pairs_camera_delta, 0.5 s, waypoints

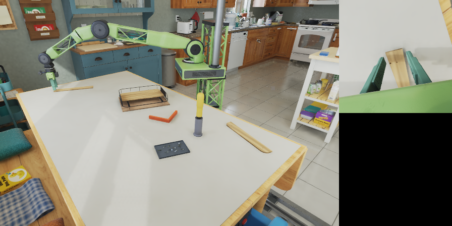R -904 -195 1626, 0 88 48, -29 -46 84, 53. Base. Camera 600, -1 -89 -47

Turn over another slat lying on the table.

position x=+0 y=+15 z=+6 rotation rx=+0.0 ry=-0.3 rz=-0.2 grip=+1 | base forward=+0 left=+0 turn_left=+0.0
